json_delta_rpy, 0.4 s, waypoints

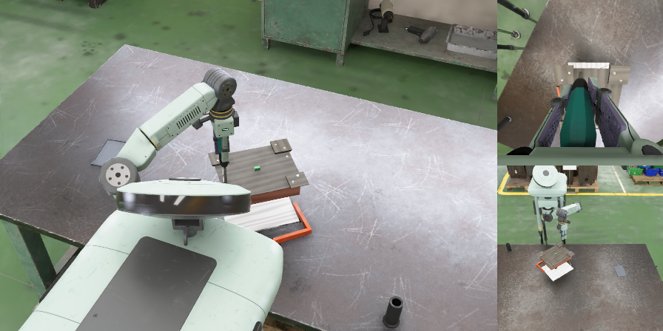R 648 163 320, 0 0 -100, 79 61 0, 27. Base. Camera -468 -399 1448, 67 29 -69, 39 -92 -1

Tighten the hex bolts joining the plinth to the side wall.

{"arm": {"position": {"x": -0.1, "y": 0.2, "z": -0.9}, "rotation": {"roll": 0.0, "pitch": 0.0, "yaw": 0.5}, "grip": 0.00}}
